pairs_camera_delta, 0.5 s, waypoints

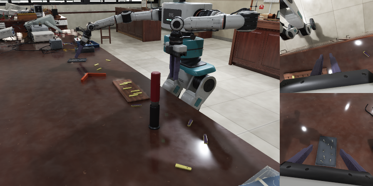R -519 -320 1803, -49 81 31, -9 -40 91, 118. L 174 -86 1108, 0 91 41, 37 38 -85, 27. Base. Camera 489, 0 -91 -40

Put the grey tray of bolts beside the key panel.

R: position x=-3 y=+29 z=+19 rotation rx=+0.2 ry=-0.9 rz=-0.2 | L: position x=+0 y=+0 z=+0 | base forward=+0 left=+0 turn_left=+0.0
